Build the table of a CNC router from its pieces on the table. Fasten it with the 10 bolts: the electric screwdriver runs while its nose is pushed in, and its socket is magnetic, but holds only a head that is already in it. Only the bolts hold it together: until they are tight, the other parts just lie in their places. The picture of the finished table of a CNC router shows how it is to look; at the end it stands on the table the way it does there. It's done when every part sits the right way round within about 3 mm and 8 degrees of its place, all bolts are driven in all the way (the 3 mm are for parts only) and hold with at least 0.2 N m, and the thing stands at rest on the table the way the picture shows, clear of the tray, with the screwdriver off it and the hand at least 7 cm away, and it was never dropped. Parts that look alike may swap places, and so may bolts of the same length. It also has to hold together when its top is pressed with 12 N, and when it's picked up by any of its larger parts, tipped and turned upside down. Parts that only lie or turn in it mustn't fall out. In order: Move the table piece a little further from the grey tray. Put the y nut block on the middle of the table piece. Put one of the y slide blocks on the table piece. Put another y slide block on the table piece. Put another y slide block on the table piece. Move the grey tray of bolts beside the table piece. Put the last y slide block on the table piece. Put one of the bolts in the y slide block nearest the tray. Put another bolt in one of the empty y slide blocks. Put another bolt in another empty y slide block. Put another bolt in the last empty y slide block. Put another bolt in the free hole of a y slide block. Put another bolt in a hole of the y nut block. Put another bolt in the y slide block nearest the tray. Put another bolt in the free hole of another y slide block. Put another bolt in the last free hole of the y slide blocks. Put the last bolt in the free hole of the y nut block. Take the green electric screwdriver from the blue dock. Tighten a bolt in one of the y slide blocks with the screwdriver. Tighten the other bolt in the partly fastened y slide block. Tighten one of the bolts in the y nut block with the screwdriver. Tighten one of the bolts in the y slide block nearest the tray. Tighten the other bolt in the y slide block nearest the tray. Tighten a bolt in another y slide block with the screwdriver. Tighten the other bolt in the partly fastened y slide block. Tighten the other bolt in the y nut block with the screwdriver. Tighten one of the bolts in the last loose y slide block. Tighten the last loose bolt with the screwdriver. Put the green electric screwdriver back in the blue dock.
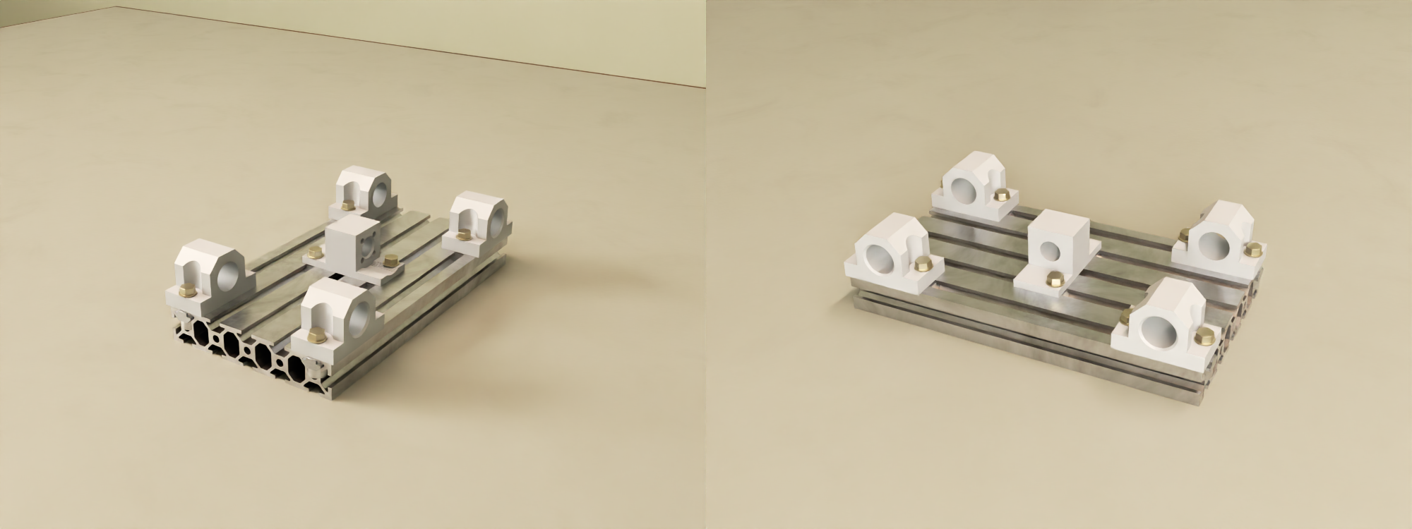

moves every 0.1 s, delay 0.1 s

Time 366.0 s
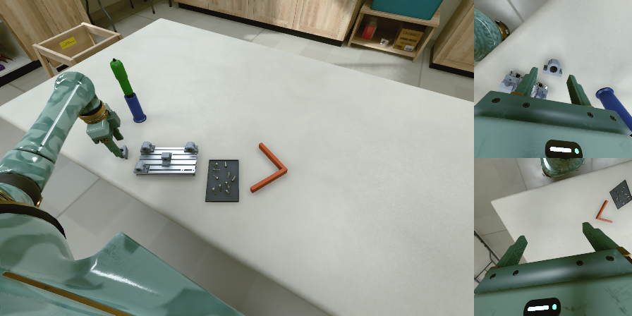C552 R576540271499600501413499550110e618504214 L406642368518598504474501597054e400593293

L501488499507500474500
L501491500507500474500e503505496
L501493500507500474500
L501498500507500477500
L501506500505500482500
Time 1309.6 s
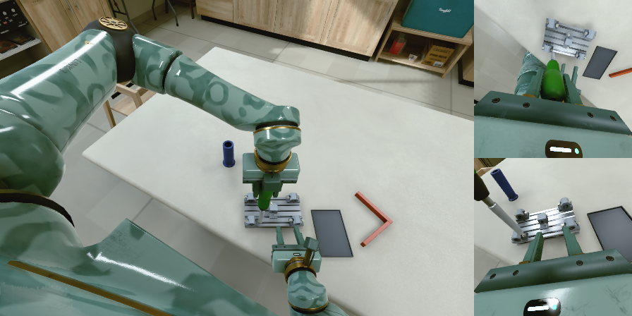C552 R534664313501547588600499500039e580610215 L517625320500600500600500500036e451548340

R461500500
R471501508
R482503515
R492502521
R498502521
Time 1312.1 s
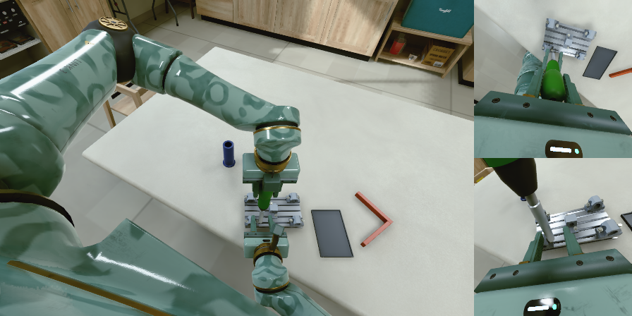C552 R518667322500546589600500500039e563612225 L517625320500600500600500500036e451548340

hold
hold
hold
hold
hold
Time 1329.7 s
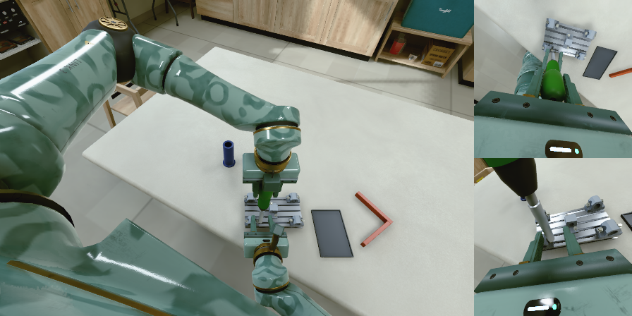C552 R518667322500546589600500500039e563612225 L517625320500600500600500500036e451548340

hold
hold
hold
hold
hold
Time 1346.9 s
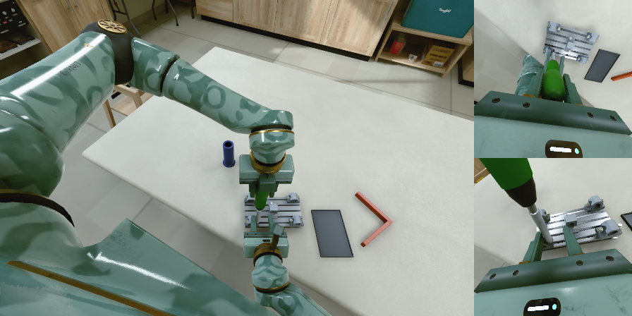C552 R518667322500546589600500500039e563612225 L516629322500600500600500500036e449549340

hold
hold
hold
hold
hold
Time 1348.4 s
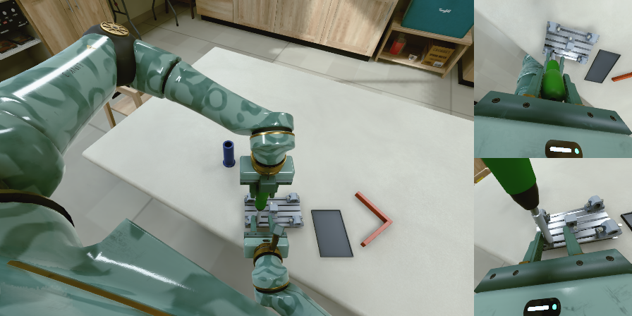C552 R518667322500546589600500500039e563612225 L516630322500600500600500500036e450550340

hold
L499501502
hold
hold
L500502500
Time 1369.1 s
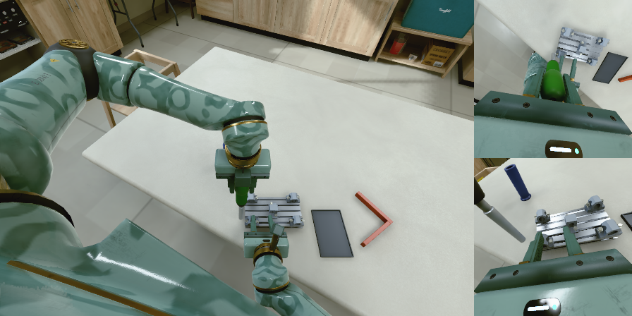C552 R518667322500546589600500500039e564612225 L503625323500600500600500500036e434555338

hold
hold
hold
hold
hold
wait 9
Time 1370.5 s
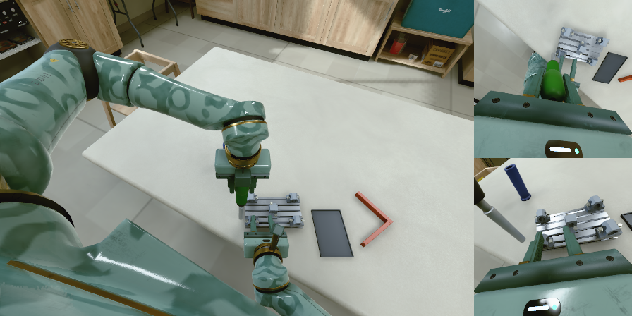C552 R518667322500546589600500500039e564612225 L503625323500600500600500500036e434555338

hold
hold
hold
hold
hold
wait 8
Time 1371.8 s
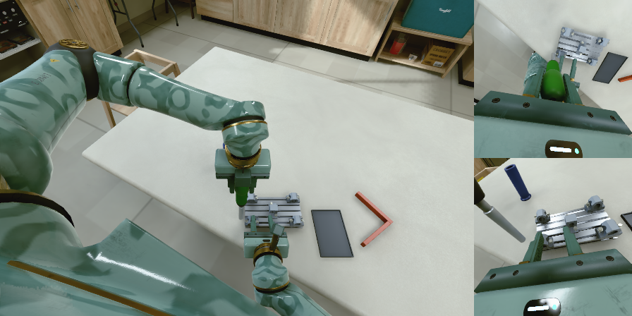C552 R518667322500546589600500500039e564612225 L503625323500600500600500500036e434555338

hold
hold
hold
hold
hold
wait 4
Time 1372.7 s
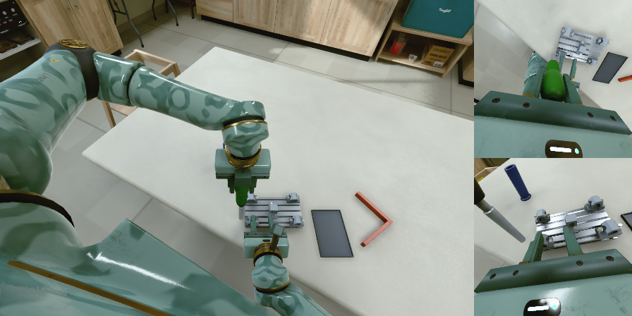C552 R518667322500546589600500500039e564612225 L503625323500600500600500500036e434555338

hold
hold
hold
hold
hold
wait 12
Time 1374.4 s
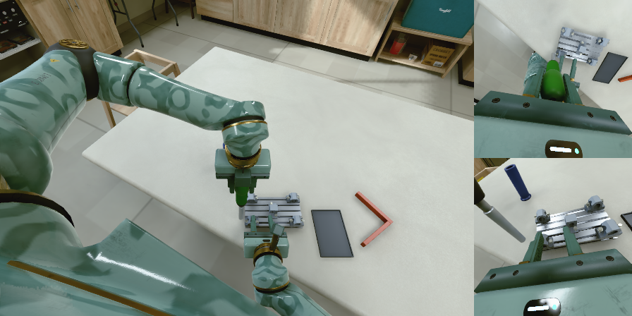C552 R518667322500546589600500500039e564612225 L503625323500600500600500500036e434555338

hold
hold
hold
hold
hold
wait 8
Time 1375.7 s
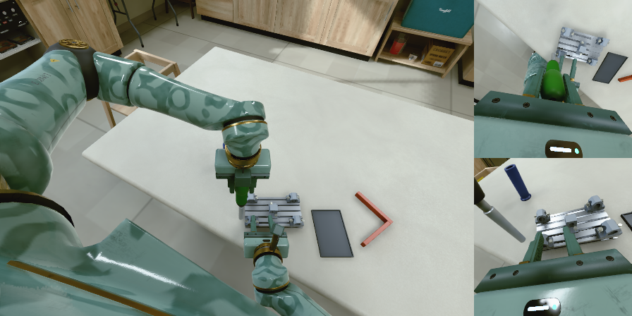C552 R518667322500546589600500500039e564612225 L503625323500600500600500500036e434555338

hold
hold
hold
hold
hold
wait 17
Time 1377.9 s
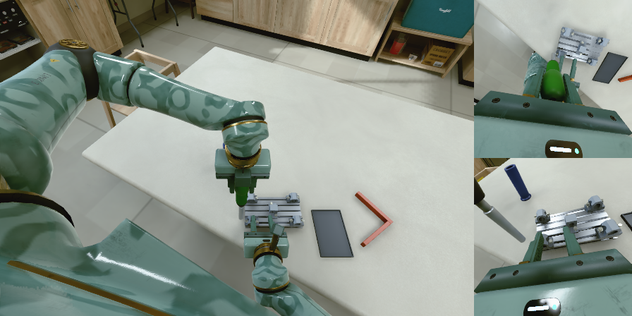C552 R518667322500546589600500500039e564612225 L503625323500600500600500500036e434555338

hold
hold
hold
hold
hold
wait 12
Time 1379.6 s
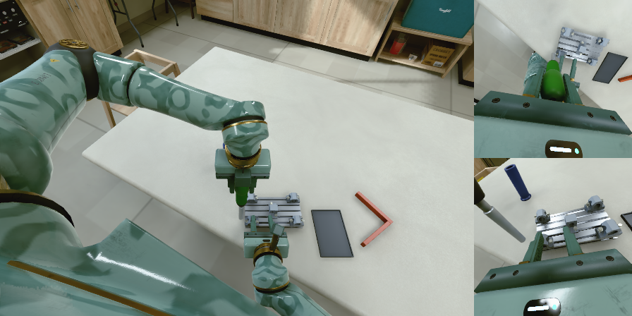C552 R518667322500546589600500500039e564612225 L503625323500600500600500500036e434555338

hold
hold
hold
hold
hold
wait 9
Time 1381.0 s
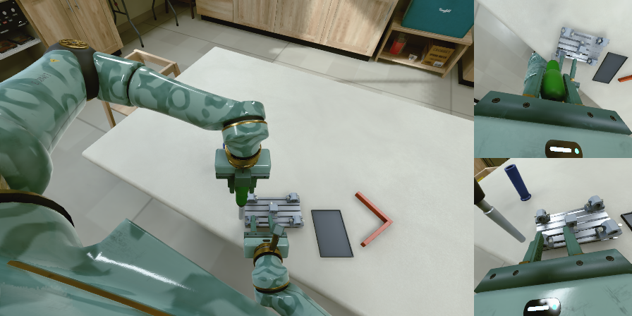C552 R518667322500546589600500500039e563612225 L503625323500600500600500500036e434555338

hold
hold
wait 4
L501500500
L505502499
L509503499
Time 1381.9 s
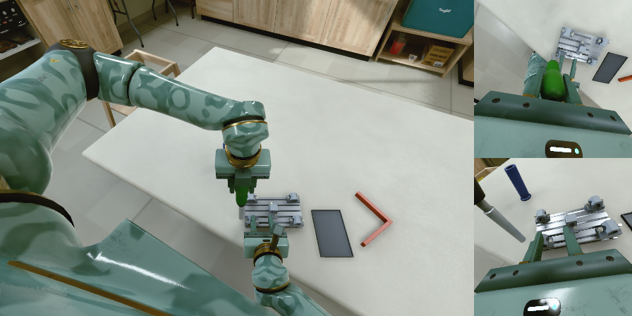C552 R518667322500546589600500500039e564612225 L503626323500600500600500500036e434555338

L509504500
L507505499
L503506499
L501505500
L500502500
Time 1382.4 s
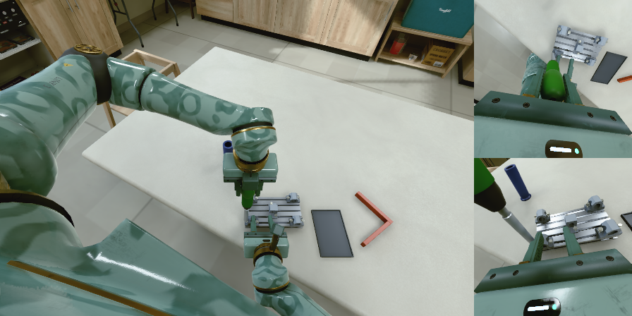C552 R518667322500546589600500500039e563612225 L507629323499600500600501500036e438558338

L500500500
hold
hold
hold
hold
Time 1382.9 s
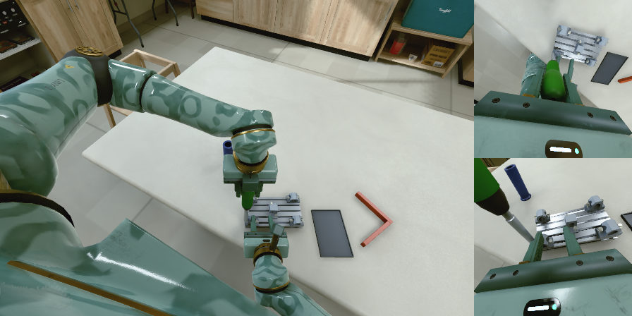C552 R518667322500546589600500500039e563612225 L507630323500600500600500500036e438558338

hold
hold
hold
hold
hold
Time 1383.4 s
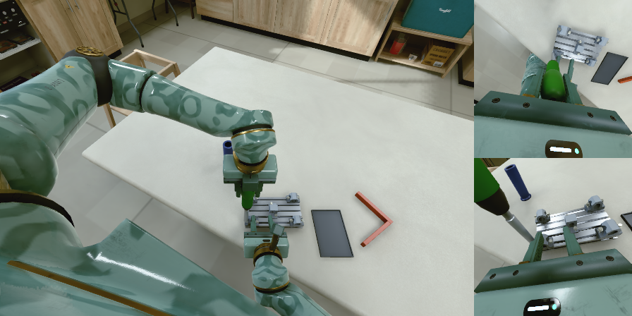C552 R518667322500546589600500500039e563612225 L507630323500600500600500500036e438558338

hold
hold
hold
hold
hold
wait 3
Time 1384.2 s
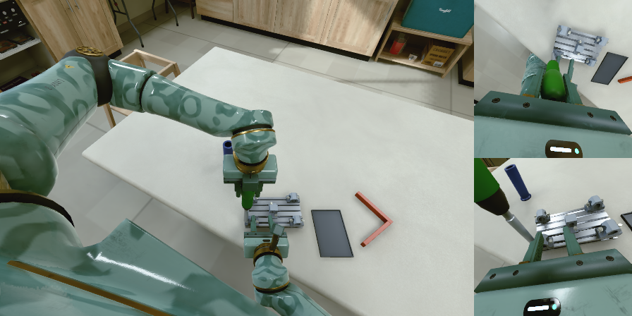C552 R518667322500546589600500500039e563612225 L507630323500600500600500500036e438558338

hold
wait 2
L501499500
L502499500
hold
L500500500
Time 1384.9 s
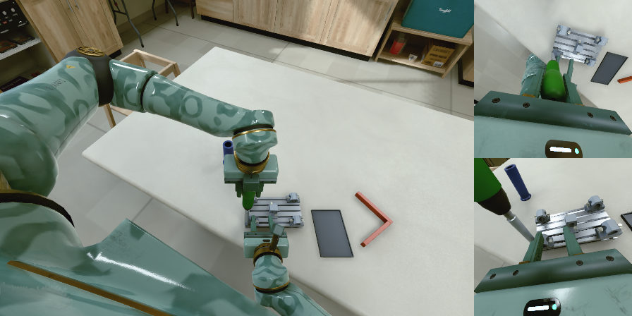C552 R518667322500546589600500500039e564612225 L508630323500600500600500500036e438558338

L500501500
hold
L500502500
hold
L500502500
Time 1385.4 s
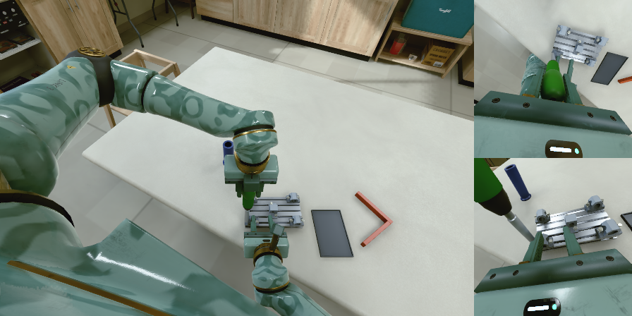C552 R518667322500546589600500500039e563612225 L508630323499600500600501500036e439558338

L500503500
hold
hold
L500502500
hold
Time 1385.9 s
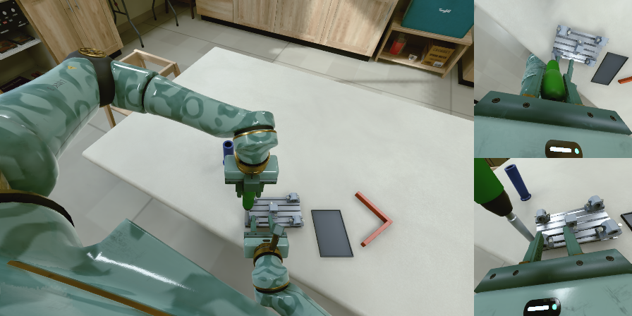C552 R518667322500546589600500500039e564612225 L508630323499600500600501500036e439558338

hold
L500502499
L500503499
hold
hold
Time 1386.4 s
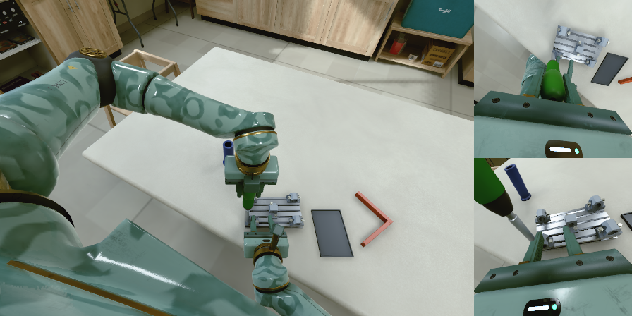C552 R518667322500546589600500500039e564612225 L508631323499600501600501500036e439559338

L500501500
hold
hold
hold
hold
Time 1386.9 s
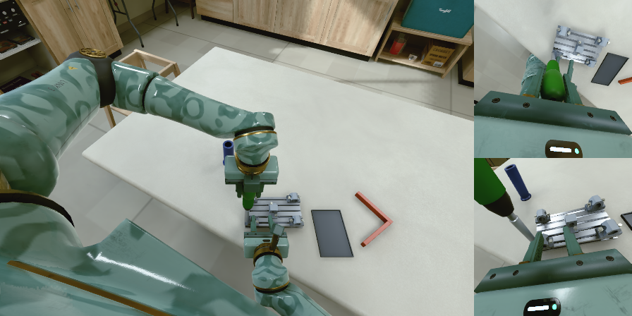C552 R518667322500546589600500500039e564612225 L508631323499600500600501500036e439559338

hold
hold
hold
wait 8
L500502499
L500503499
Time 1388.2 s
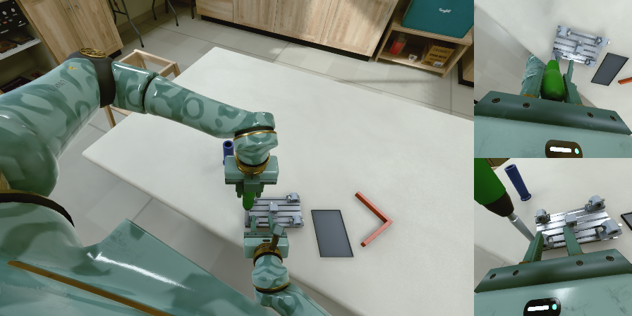C552 R518667322500546589600500500039e564612225 L508631323499600500600501500036e439559338

hold
hold
L500503499
hold
hold
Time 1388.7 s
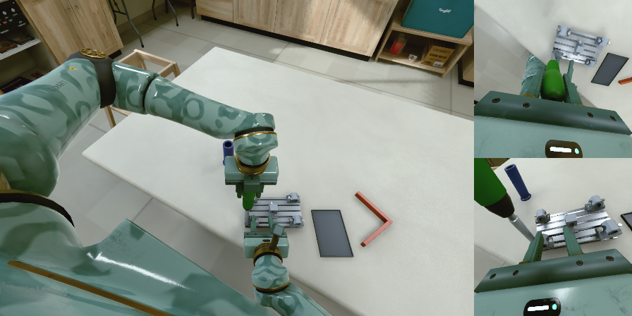C552 R518667322500546589600500500039e564612225 L508631323499600500600501500036e439559338

L500503499
hold
hold
hold
L500503500
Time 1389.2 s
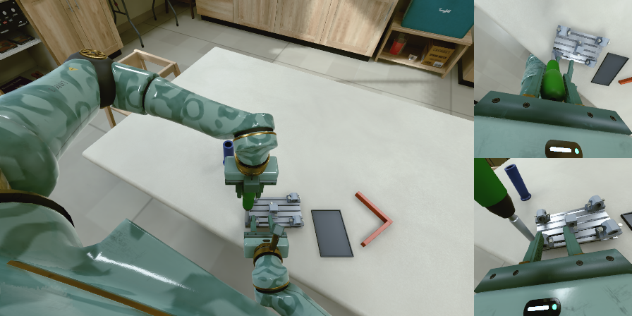C552 R518667322501546589600500500039e564612225 L508631323499600500600501500036e439559338

hold
L500503500
hold
hold
L500503499
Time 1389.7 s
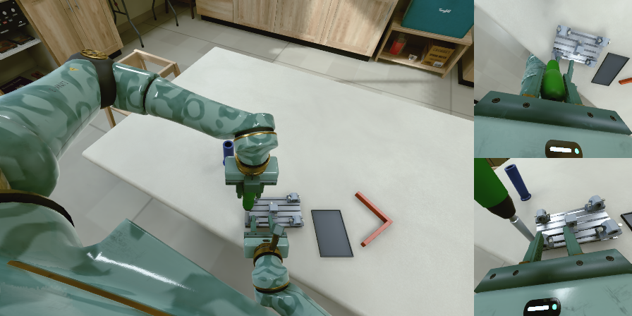C552 R518667322500546589600500500039e564612225 L508632323499600499600501500036e439559338

L500503500
hold
L500503500
hold
L500503500
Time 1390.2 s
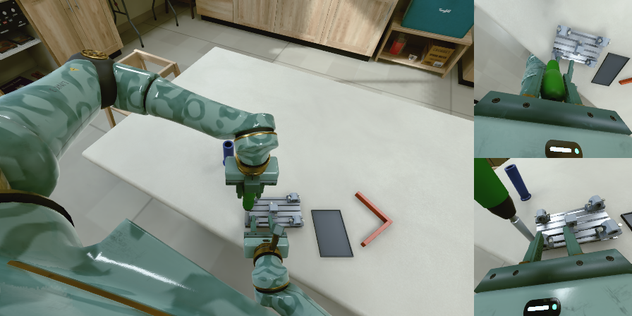C552 R518667322500546589600500500039e564612225 L508632323499600500600501500036e439559338

hold
hold
L500503500
hold
L500503500
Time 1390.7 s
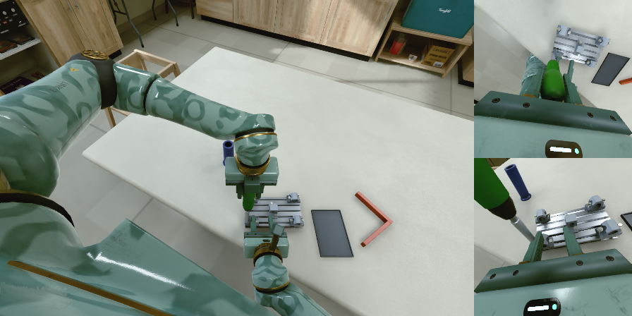C552 R518667322500546589600500500039e564612225 L508632323499600500600501500036e439559338

hold
L500503500
hold
L500503500
hold
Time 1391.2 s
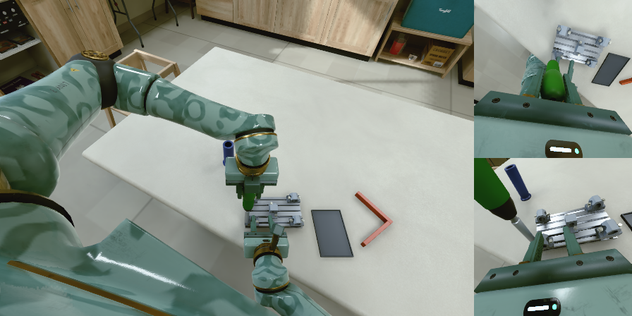C552 R518667322500546589600500500039e564612225 L508632323499600500600501500036e440560338

hold
L500504500
hold
L500502500
hold
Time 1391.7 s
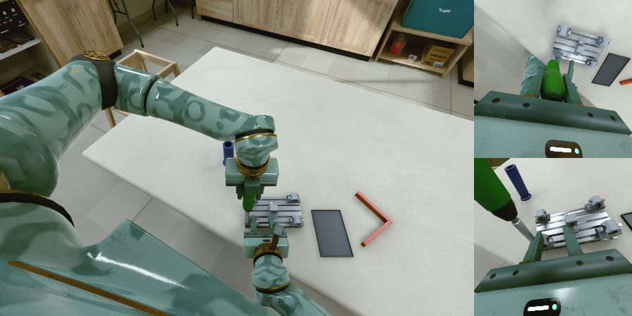C552 R518667322501546589600500500039e564612225 L508633323499600500600501500036e440560338

L500503500
L500504500
hold
hold
hold
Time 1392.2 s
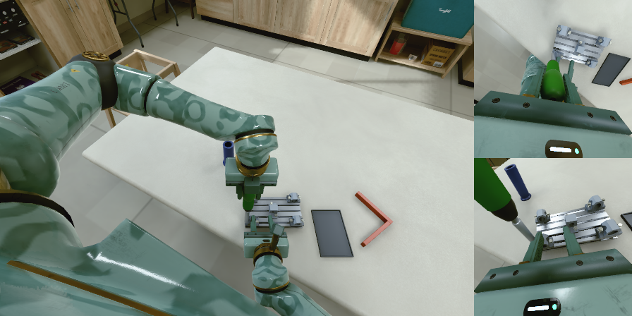C552 R518667322500546589600500500039e564612225 L508633323499600500600501500036e440560338

hold
hold
hold
hold
Le491527490
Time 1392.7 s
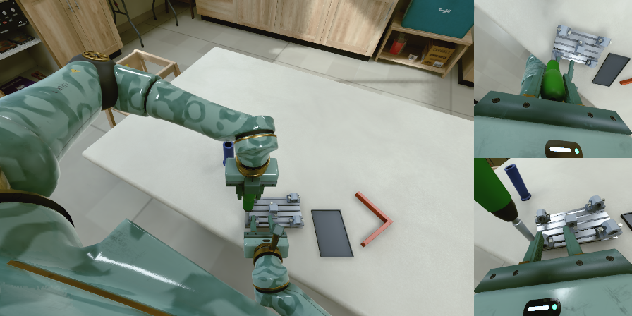C552 R518667322500546589600500500039e564612225 L508633323499600500600501500036e440560338

hold
hold
L500502501500500499500
L500503500
hold
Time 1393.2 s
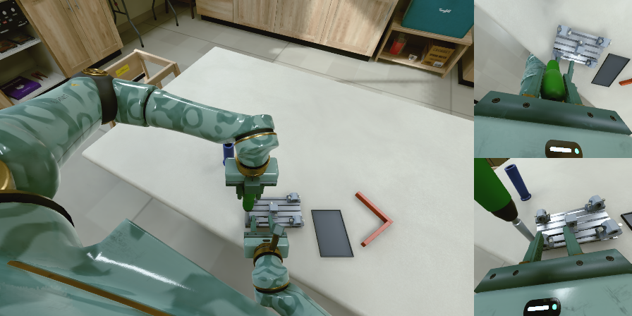C552 R519667322500546589600500500039e564612225 L508633323499600500600501500036e438566335

hold
L500503500
L500504500
hold
hold
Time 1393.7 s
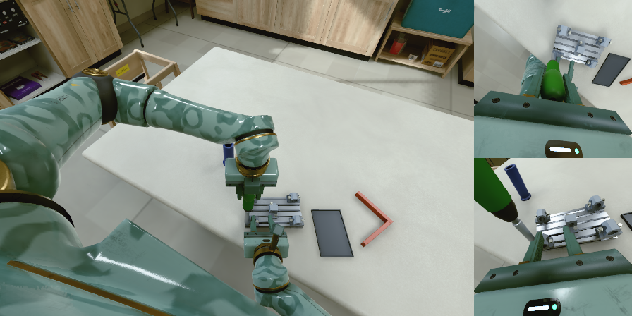C552 R518667322500546589600500500039e564612225 L508633323499600500600501500036e438566335

hold
hold
hold
hold
hold
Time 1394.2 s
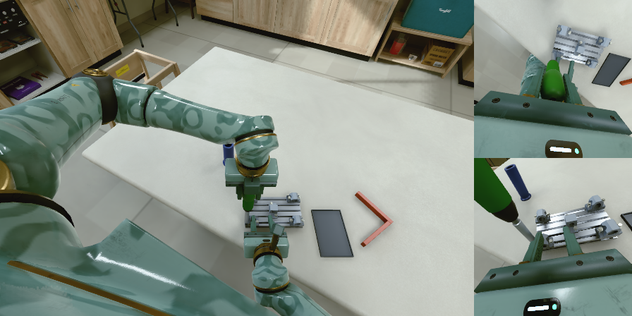C552 R518667322500546589600500500039e564612225 L508633323499600500600501500036e438566335

hold
hold
hold
hold
hold
